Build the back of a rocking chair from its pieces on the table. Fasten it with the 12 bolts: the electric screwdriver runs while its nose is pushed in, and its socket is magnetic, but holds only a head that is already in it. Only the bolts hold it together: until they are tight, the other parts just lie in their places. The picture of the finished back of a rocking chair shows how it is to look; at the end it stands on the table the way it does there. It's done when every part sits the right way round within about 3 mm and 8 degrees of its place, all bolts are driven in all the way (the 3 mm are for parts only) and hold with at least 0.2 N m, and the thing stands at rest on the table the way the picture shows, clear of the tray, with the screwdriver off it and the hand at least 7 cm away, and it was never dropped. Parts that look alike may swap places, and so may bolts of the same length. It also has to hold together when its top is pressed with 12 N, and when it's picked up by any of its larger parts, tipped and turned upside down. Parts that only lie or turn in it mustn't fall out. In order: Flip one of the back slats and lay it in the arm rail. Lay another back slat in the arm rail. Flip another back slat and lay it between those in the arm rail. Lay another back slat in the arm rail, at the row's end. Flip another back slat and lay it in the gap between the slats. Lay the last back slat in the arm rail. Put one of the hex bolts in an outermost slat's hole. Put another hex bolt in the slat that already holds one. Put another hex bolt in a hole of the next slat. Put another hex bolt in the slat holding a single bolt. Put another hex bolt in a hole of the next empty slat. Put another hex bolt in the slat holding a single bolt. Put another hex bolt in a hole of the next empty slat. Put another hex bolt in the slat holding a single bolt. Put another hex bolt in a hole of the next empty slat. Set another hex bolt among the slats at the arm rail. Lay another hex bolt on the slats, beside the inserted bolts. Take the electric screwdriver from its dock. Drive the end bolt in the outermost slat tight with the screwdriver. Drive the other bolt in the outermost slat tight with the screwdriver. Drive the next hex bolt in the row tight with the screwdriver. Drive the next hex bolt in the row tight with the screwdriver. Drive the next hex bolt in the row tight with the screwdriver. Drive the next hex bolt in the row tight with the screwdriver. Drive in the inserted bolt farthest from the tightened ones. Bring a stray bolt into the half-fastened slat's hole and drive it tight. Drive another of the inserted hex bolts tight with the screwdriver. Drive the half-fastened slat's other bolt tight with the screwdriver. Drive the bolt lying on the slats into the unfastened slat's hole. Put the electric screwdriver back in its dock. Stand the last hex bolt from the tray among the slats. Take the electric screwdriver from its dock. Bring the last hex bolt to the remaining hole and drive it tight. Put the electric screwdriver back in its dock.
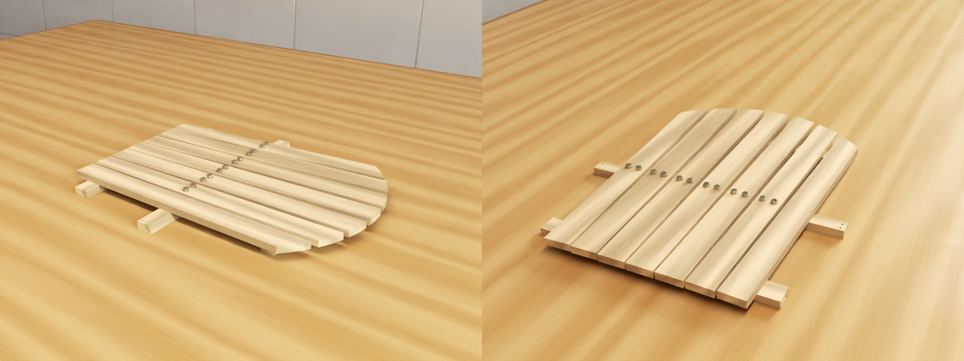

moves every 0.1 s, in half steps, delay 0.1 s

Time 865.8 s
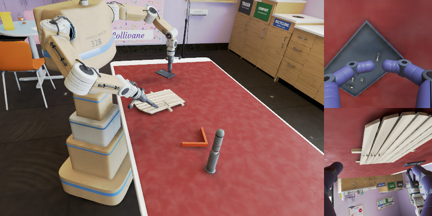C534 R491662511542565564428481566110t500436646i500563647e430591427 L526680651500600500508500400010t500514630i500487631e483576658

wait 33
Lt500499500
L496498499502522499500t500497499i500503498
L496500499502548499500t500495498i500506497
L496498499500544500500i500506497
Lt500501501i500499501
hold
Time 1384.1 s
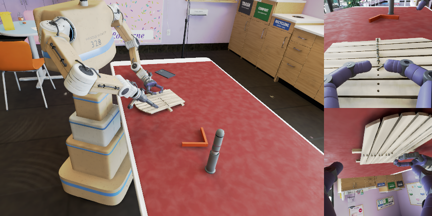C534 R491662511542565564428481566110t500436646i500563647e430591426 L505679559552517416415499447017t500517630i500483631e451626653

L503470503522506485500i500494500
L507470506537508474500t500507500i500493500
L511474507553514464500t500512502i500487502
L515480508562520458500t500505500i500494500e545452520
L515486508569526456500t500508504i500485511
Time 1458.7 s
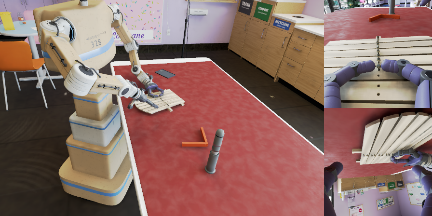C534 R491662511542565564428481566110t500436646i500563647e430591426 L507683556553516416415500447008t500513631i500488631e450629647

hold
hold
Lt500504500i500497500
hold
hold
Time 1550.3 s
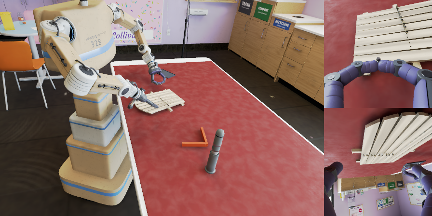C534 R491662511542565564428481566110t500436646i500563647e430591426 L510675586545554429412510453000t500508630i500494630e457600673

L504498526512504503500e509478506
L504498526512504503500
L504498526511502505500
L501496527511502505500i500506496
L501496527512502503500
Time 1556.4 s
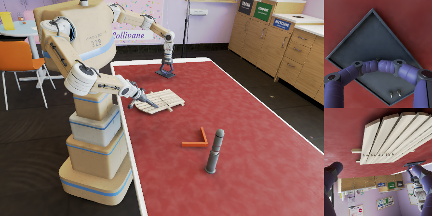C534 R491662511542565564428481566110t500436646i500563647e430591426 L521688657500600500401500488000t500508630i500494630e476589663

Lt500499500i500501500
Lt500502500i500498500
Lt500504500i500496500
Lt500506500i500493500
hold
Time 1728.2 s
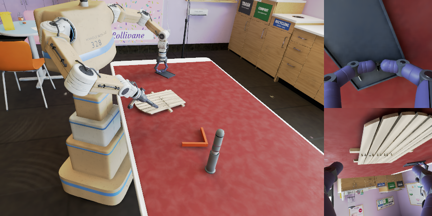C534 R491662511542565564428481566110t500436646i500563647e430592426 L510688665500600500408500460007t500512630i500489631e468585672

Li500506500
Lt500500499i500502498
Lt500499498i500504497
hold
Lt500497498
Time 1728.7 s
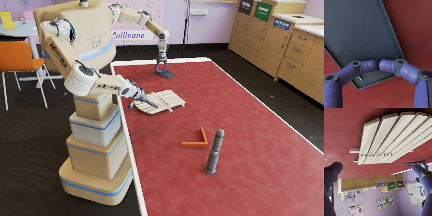C534 R491662511542565564428481566110t500436646i500563647e430592426 L510688665500600500408500460001t500510630i500492631e468584672

Lt500497499
hold
hold
hold
hold
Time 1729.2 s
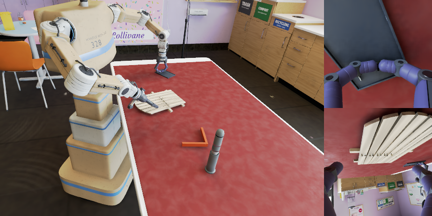C534 R491662511542565564428481566110t500436646i500563647e430592426 L510688665500600500408500460001t500509630i500491631e468584672

L496488499t500496498i500507497
L496474499t500495497i500507496
L498474500
L499486498
L499494498i500508496
hold
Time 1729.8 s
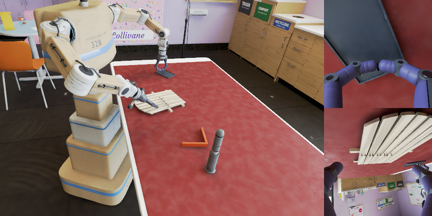C534 R491662511542565564428481566110t500436646i500563647e430592426 L510685665500600500408500460001t500509630i500491631e467583673

hold
hold
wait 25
Li500508495
hold
hold
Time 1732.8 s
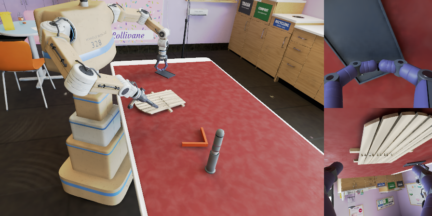C534 R491662511542565564428481566110t500436646i500563647e430592426 L510685665500600500408500460001t500509630i500492631e467583673

hold
hold
L499500498
L501506496
L501510496
L499512498500500498500
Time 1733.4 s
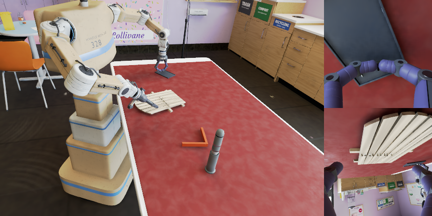C534 R491662511542565564428481566110t500436646i500563647e430592426 L510686665500600500408500460001t500509630i500492631e468583673

L496508499
hold
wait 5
Lt500498499i500504498
Lt500501500i500501500
Lt500502500i500498500
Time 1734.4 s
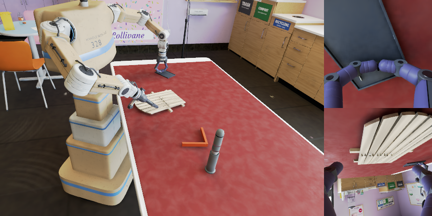C534 R491662511542565564428481566110t500436646i500563647e430592426 L510688665500600501408501460001t500509630i500492631e468584672

Lt500504500i500495500
hold
hold
hold
hold
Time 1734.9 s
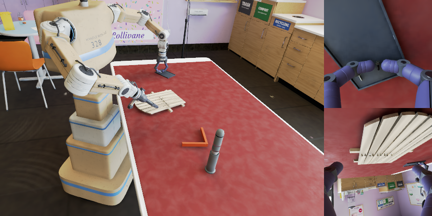C534 R491662511542565564428481566110t500436646i500563647e430592426 L510688665500600501408501460009t500513631i500488631e468584672

Li500500499
hold
L498480500
L498454500
L496450499
L496472499
L499490498
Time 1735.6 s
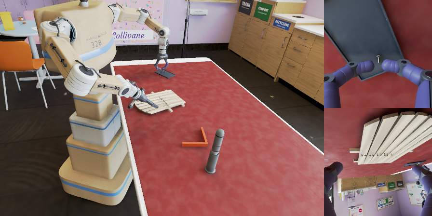C534 R491662511542565564428481566110t500436646i500563647e430592426 L510681665501600501408501460010t500513631i500487630e466581675

hold
hold
hold
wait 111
L496502499t500499499i500501500
L496516499
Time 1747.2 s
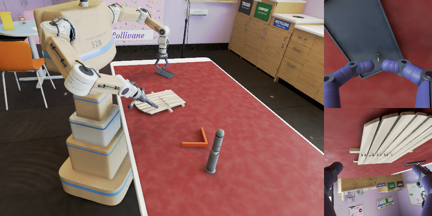C534 R491662511542565564428481566110t500436646i500563647e430592426 L510681665501600501408501460010t500513631i500487630e466581674

L496526499
L498526500t500497499i500504498
L498520500t500496498i500506497e511506488
L496514499t500500501i500500501
L498508500
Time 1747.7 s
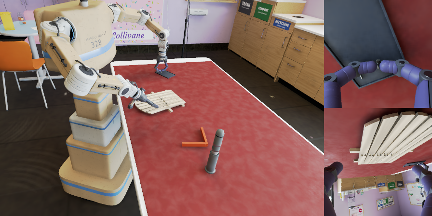C534 R491662511542565564428481566110t500436646i500563647e430591426 L510687665500600501408500460002t500510629i500491629e468584673

Lt500502501i500497502
Lt500501500
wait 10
L497498497
hold
Lt500495500i500505500
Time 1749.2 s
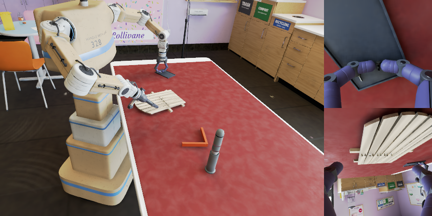C534 R491662511542565564428481566110t500436646i500563647e430591426 L510688665500600501408501460007t500512630i500489631e468584672

L498496500
Lt500495500i500505500
Lt500500499i500502499
Lt500500498i500503497
hold
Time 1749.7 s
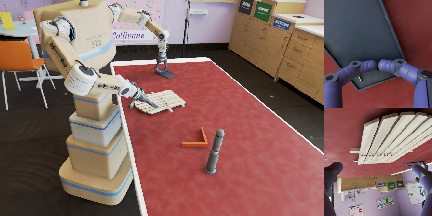C534 R491662511542565564428481566110t500436646i500563647e430591426 L510688665501600501408501460001t500509630i500491632e468584672

Lt500498499i500504498
Li500503499
hold
hold
hold
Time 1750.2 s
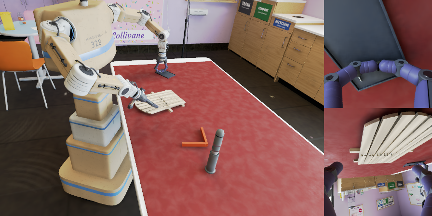C534 R491662511542565564428481566110t500436646i500563647e430591426 L510688665500600501408501460001t500510630i500492631e468584672

hold
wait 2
L499488498t500496498i500506497
L499474498t500495498i500507497
L497472497i500507496
hold
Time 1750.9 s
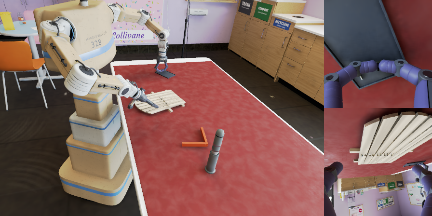C534 R491662511542565564428481566110t500436646i500563647e430591426 L510686665500600501408501460001t500509630i500492631e468583673

hold
hold
hold
hold
L498496500
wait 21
L497496495
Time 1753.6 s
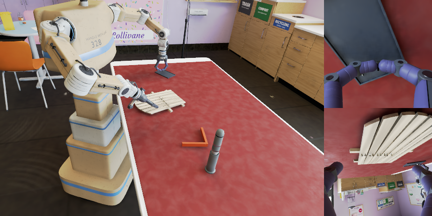C534 R491662511542565564428481566110t500436646i500563647e430591426 L510685665500600501408501460001t500509630i500492631e468582673

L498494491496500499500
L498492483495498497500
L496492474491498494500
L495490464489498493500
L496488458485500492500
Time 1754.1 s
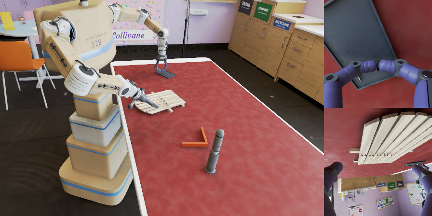C534 R491662511542565564428481566110t500436646i500563647e430591426 L510684661503600496409501459001t500509630i500492631e466582674

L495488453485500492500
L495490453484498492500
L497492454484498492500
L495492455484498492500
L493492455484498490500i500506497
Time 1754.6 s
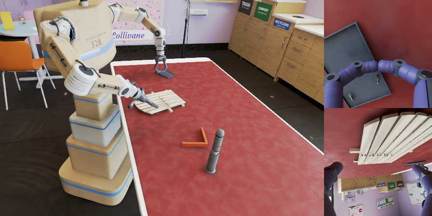C534 R491662511542565564428481566110t500436646i500563647e430591426 L510682648510598483409502458000t500507629i500494629e462581677

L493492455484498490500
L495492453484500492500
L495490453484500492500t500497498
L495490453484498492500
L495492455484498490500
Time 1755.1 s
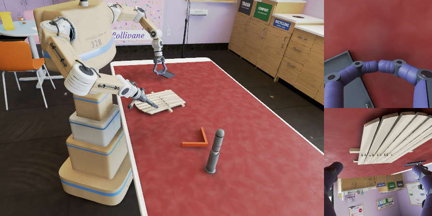C534 R491662511542565564428481566110t500436646i500563647e430591426 L509681636518593469410503456000t500507629i500495629e459581679

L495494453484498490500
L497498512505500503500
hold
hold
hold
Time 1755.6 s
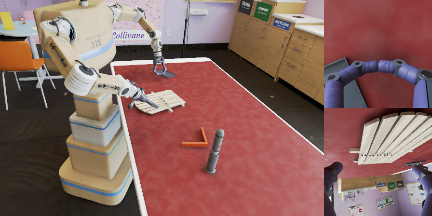C534 R491662511542565564428481566110t500436646i500563647e430591426 L509681634520592467410503456000t500507629i500495629e458581679

L498496500
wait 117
L498496501t500498499i500503498
L501496513504498501500t500497499i500505498
L503496530508496502500
L507496555515494506500t500499499i500503499
L511496579523492508500t500502500i500498500
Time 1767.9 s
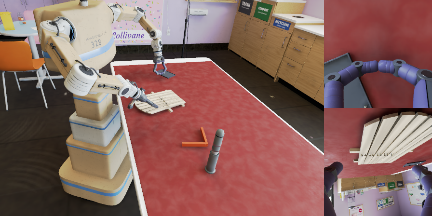C534 R491662511542565564428481566110t500436646i500563647e430591426 L509681636519593469411503455000t500507629i500495630e458581680

L513496596529490509500t500504501i500495501
L514498607532488512500t500504501i500494501
L516496601530488512500t500503500
L515496588527488509500i500498500
L510496565521492505500
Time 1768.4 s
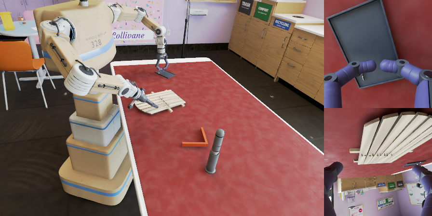C534 R491662511542565564428481566110t500436646i500563647e430591426 L513681663512599494415507448006t500511630i500489631e461581678

L506496543516496504500
L501496519
L499496506504498501500
hold
hold
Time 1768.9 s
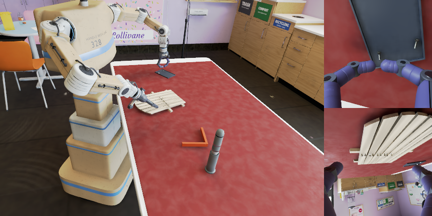C534 R491662511542565564428481566110t500436646i500563647e430591426 L515680673509600505417510445007t500512630i500489631e464581676

hold
hold
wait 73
L499500498
L499512496
L499526496
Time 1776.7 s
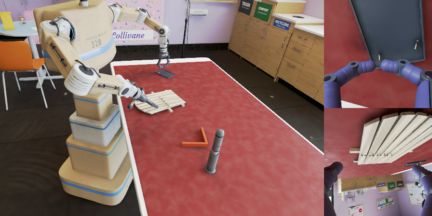C534 R491662511542565564428481566110t500436646i500563647e430591426 L515681673508599506417510445007t500512630i500489631e464582676

L499528496
L499522496
L497514495e510504492
L497512497
L499504498
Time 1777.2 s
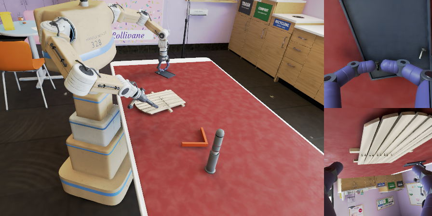C534 R491662511542565564428481566110t500436646i500563647e430591426 L515688672508600506417510445007t500512630i500489631e467585673

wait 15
L498498500
hold
hold
hold
Lt500500501
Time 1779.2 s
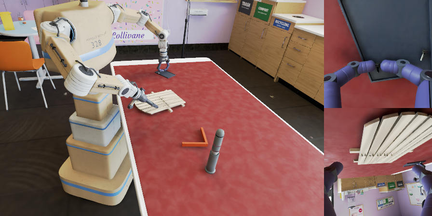C534 R491662511542565564428481566110t500436646i500563647e430592426 L515689672508599506417510445006t500512629i500489631e467585673

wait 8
Lt500501501
hold
hold
L498496501
hold
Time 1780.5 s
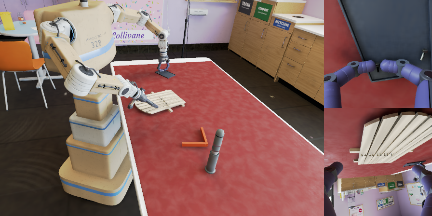C534 R491662511542565564428481566110t500436646i500563647e430592426 L515689672508599505417510445006t500512630i500489631e467585673

hold
hold
hold
hold
hold
hold
hold
hold
hold
hold
hold
hold
hold
hold
hold
L496498499
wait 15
Lt500496500i500505500
Lt500495500
Li500505500
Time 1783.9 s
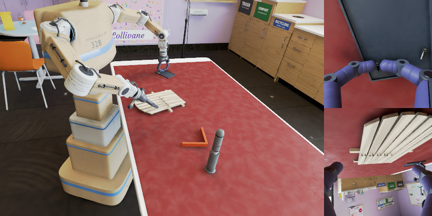C534 R491662511542565564428481566110t500436646i500563647e430592426 L515689673508600506417510445003t500510630i500491631e467585673

Lt500500499i500502498
L498498500i500503497
hold
Lt500499499i500502499
hold
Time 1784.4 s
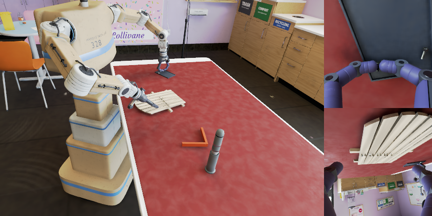C534 R491662511542565564428481566110t500436646i500563647e430592426 L515689673508599506417510445002t500510629i500492630e467585673

hold
hold
hold
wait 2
Li500503499
L498486500t500497498i500505497
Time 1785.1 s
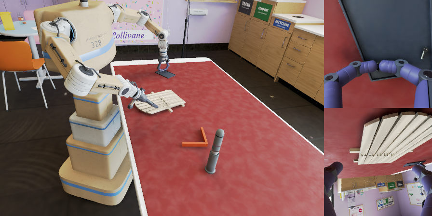C534 R491662511542565564428481566110t500436646i500563647e430592426 L515689673508599506417510445002t500510629i500492630e467585673

L498476500i500506497
L498480500t500496498
L498490500
hold
hold
hold
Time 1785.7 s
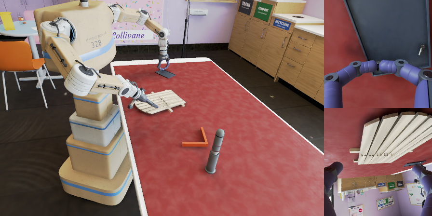C534 R491662511542565564428481566110t500436646i500563647e430592426 L515686673508599506417510445001t500510629i500492630e466584674

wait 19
L495496497500500502500
L493494496497500503500
L493494494496500507500
L493496494494500509500
L493502494494500509500
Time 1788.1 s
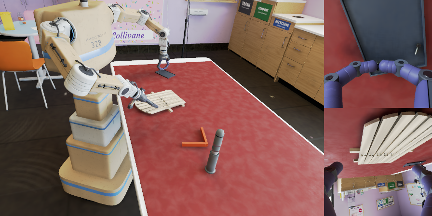C534 R491662511542565564428481566110t500436646i500563647e430592426 L514685672504600503417505445001t500509629i500492630e467584673

L493506494496500507500
L493506494
L497506497
hold
hold
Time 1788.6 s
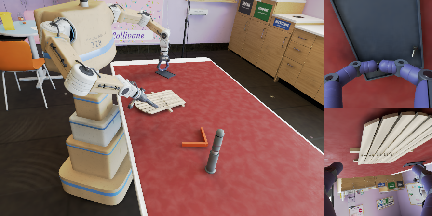C534 R491662511542565564428481566110t500436646i500563647e430592426 L514688671500600501417501445001t500509629i500492630e470586671

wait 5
Lt500498499i500503498
Lt500501500i500501500
Lt500502500i500498500
Lt500504500i500496500
Lt500503500
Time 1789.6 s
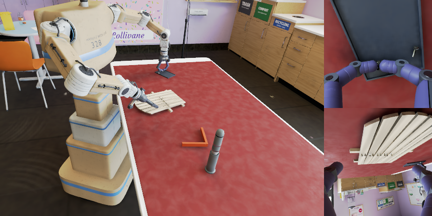C534 R491662511542565564428481566110t500436646i500563647e430592426 L514688671500600501417501445003t500511629i500491630e470586671

Li500497500
Li500498500
hold
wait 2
L497482497
L497454497
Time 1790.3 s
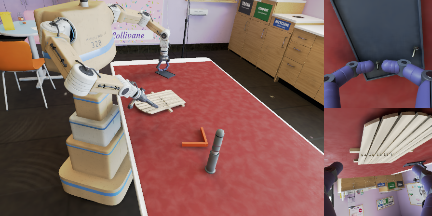C534 R491662511542565564428481566110t500436646i500563647e430592426 L514688671500600501417501445010t500513629i500487630e470586671

L496450499
L494470499
hold
hold
hold
